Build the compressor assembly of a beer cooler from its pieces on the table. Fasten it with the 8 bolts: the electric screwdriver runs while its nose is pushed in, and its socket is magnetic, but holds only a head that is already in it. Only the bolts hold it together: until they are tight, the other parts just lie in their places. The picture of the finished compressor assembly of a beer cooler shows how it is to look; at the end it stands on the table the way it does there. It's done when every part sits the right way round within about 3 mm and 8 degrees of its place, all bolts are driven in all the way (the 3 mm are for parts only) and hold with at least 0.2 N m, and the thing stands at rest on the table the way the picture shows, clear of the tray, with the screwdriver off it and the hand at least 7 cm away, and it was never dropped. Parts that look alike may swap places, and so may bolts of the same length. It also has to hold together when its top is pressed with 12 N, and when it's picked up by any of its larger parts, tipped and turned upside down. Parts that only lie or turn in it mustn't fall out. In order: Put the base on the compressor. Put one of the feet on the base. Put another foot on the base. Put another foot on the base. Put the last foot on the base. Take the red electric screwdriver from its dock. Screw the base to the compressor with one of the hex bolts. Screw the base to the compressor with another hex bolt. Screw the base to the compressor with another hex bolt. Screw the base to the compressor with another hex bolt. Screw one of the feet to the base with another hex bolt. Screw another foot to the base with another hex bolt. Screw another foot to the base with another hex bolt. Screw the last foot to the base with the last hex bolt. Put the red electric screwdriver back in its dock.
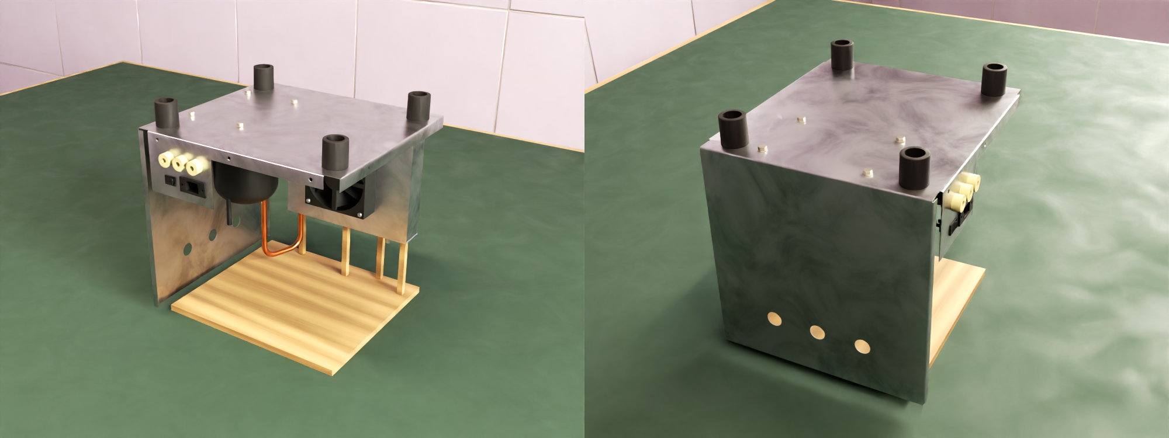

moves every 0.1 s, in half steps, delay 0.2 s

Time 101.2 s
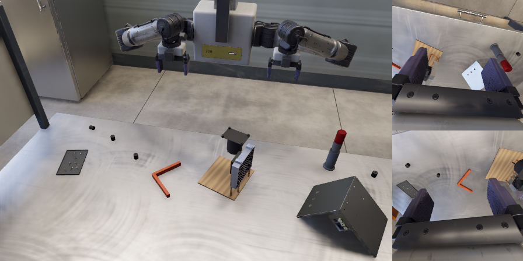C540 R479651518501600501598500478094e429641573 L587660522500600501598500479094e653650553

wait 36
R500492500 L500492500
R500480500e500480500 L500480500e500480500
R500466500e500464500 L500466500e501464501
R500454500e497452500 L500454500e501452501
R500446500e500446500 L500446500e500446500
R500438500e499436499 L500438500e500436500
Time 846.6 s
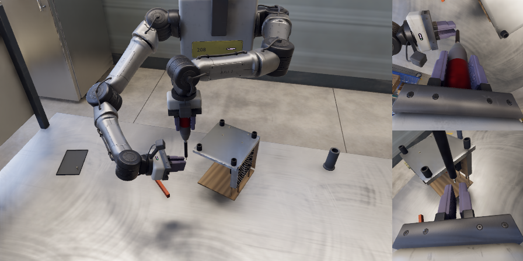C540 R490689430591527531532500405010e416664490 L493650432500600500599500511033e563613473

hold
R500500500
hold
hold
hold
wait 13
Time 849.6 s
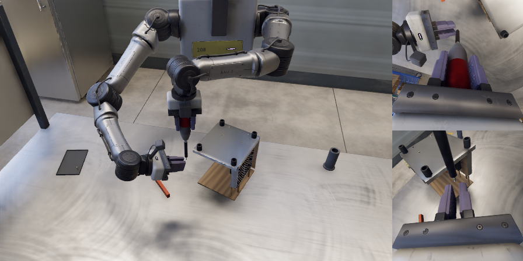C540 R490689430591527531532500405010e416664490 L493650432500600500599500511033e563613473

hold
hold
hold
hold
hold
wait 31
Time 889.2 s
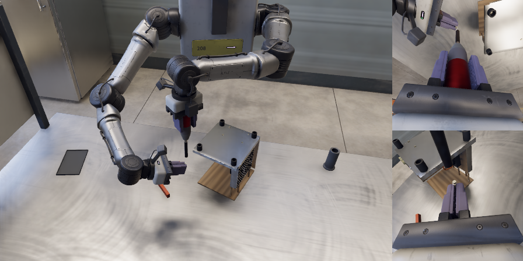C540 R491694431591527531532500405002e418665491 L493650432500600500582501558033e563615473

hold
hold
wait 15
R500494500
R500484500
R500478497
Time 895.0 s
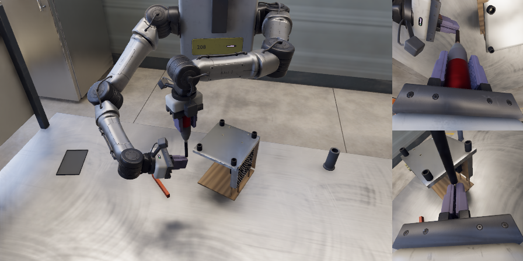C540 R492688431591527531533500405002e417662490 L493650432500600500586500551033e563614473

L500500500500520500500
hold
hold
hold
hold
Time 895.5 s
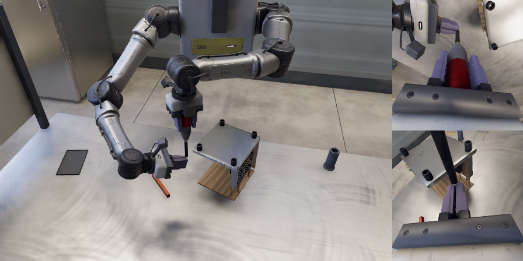C540 R492688431591527531532500405002e417662490 L493650432500600500591500542033e563614473

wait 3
L500500500500502500500
L499500499500512500500
L499500499500520500500
L497500500500516500500
hold
L500500500
hold
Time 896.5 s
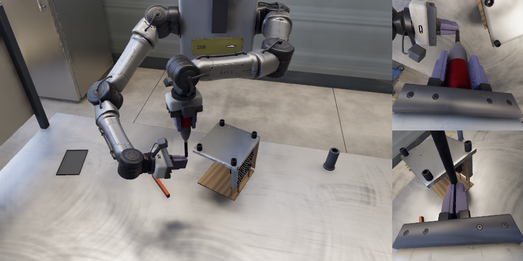C540 R492688431591527531532500405002e417662490 L493650432500600500595500532033e562614473

hold
hold
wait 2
L500500500500504500500
L500500500500516500500
L500500500500520500500
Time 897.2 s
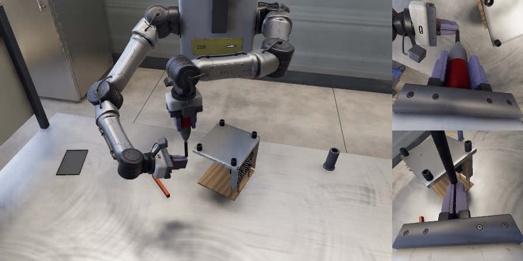C540 R492688431591527531533500405002e417662490 L493650432500600500595500532033e562614473

L499500499500512500500
L499500499500504500500
hold
hold
hold
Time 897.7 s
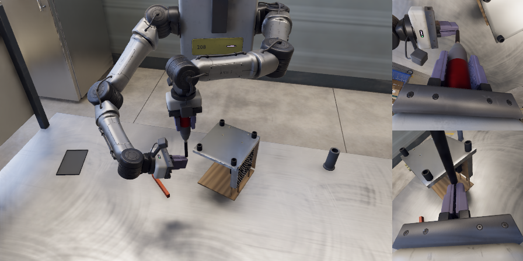C540 R492688431591527531532500405002e417662490 L493650432500600500598500522033e562614473

hold
hold
hold
L500500500500508500500
L500500500500520500500
L500500500500520500500
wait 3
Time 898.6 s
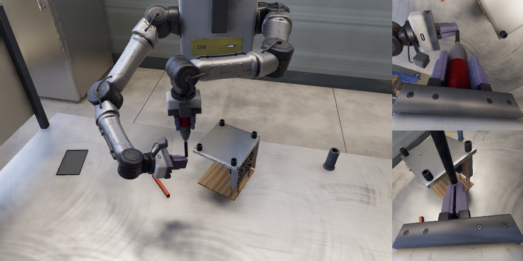C540 R492688431591527531532500405002e417662490 L493650432501600500599499511033e562614473

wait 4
L500500500500502500500
L500500500500512500500
L500500500501520501500
L501500499501516501500
hold
hold
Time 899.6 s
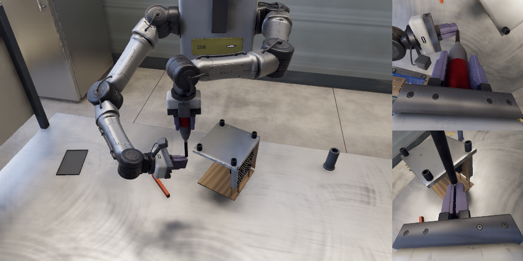C540 R492688431591527531533500405002e417662490 L493650432500600500600500502033e562614473

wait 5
L499500499500504500500
L497500500500516500500
L499500501500520500500
L499500501500512500500
hold
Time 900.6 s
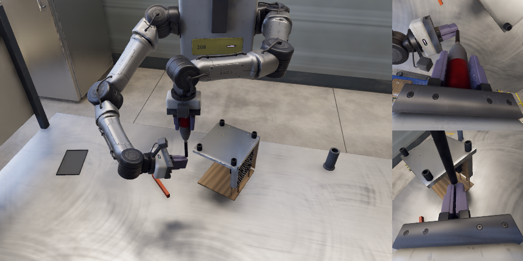C540 R492688431591527531532500405002e417662490 L493650432500600500600500496033e562614473

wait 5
L500500500500502500500
L500500500500512500500
L500500500500520500500
L501500499501516501500
hold
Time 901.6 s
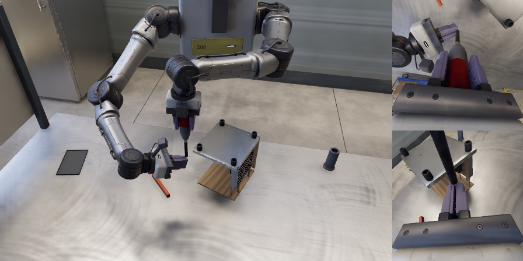C540 R492688431591527531533500405002e417662490 L493650432501600500599499489033e562614473

hold
hold
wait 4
L500500500500506500500
L500500500500516500500e500492500
Re500500500 L500500500500520500500
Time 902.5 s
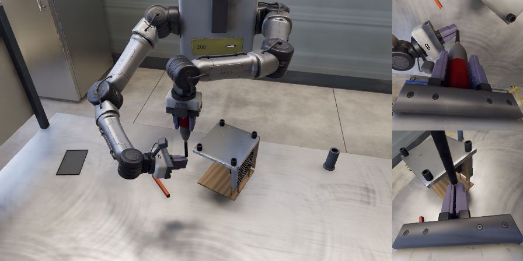C540 R492688431591527531533500405002e417662490 L493650432500600500598500480033e562614473

hold
hold
hold
hold
hold
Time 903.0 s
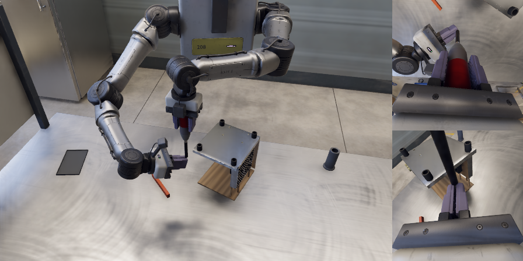C540 R492688431591526531532500405002e417662490 L493651432500600500595500470033e563613473

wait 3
R499500499
R500500497
R500502494
R501502493
hold
hold
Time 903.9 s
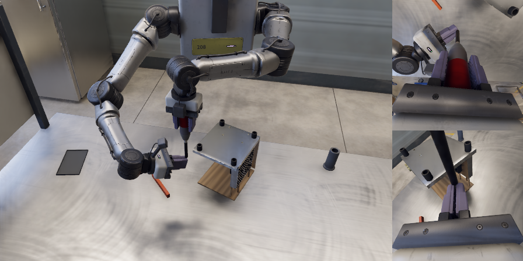C540 R492688431591526531533500405002e417662490 L493651432500600500595500470033e563613473

hold
hold
R501500499
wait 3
R500500500
R499500501
R497498503
hold
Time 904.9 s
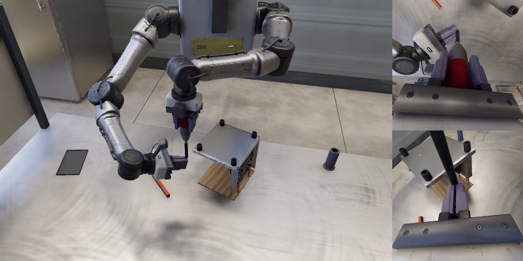C540 R492688430591526532533500406002e418662490 L493651432500600499595499470033e563613473

R500498500500500500514
R501500499500500500508 L500498500
hold
R500500500
R497502500
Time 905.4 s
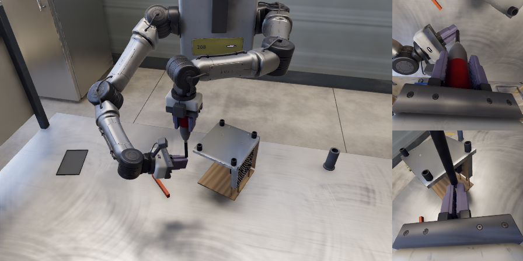C540 R492688431591526531533500405008e417662490 L493650432500600500595500470033e563613473

R489510498
R486512495
R491508498
R499502499
hold
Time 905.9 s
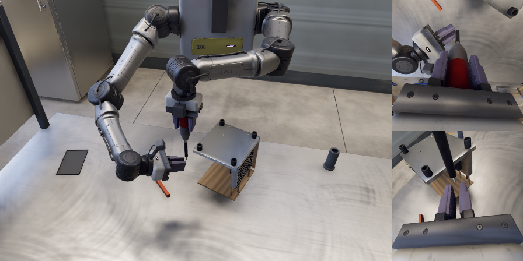C540 R490689430591526531532500405010e417663490 L493650432500600500595500470033e563613473

hold
hold
hold
hold
hold
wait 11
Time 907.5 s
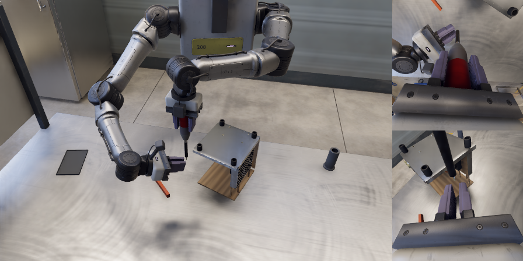C540 R490689430591526531533500405010e417663490 L493650432500600500595500470033e563613473

hold
hold
hold
hold
hold
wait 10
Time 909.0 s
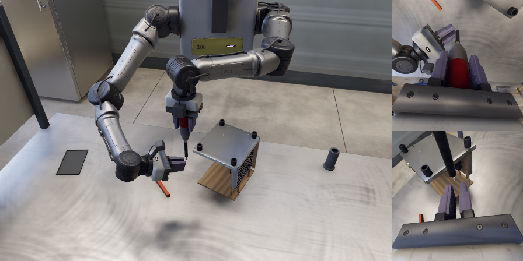C540 R490689430591526531533500405010e417663490 L493650432500600500595500470033e563613473

hold
hold
hold
hold
hold
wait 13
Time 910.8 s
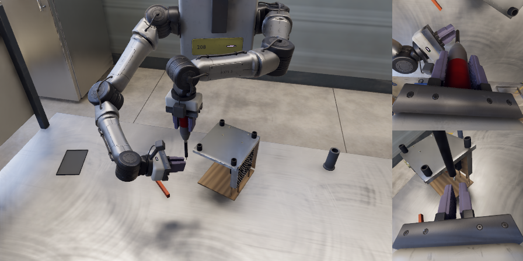C540 R490689430591526531533500405010e417663490 L493650432500600500595500470033e563613473

hold
hold
hold
hold
hold
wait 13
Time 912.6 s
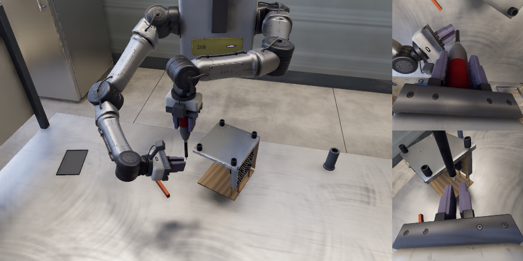C540 R490689430591526531533500405010e417663490 L493650432500600500595500470033e563613473

hold
hold
hold
hold
hold
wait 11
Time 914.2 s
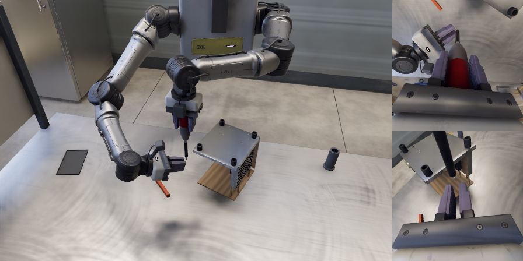C540 R490689430591526531533500405010e417663490 L493650432500600500595500470033e563613473

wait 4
R496504499499500501500 L507494501
R483510498494496503500 L521486503
R475510501489490506500 L541484505
R473502505483482512500 L561492508
R475496509478478515500 L575500510
R476494511475476515500 L580504511
R475494512474476517500 L581502510
